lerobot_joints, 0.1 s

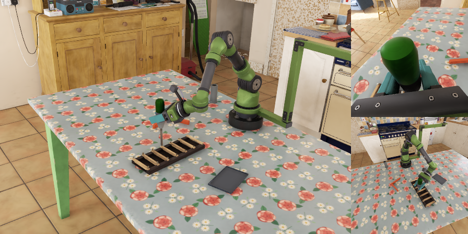R joints -2 38 24 98 -111 90 -80, 514 -23 158, 42 -78 -47, -86 -50 6, 42. Camera 1245 1129 814, -53 -73 -43, -82 58 2
{"j1.pos": -1.7, "j2.pos": 37.9, "j3.pos": 23.5, "j4.pos": 97.7, "j5.pos": -111.3, "j6.pos": 90.3, "j7.pos": -80.5, "grip.pos": 45}

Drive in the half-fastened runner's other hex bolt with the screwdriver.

{"j1.pos": -1.7, "j2.pos": 38.3, "j3.pos": 23.4, "j4.pos": 97.8, "j5.pos": -111.5, "j6.pos": 90.1, "j7.pos": -79.9, "grip.pos": 35}
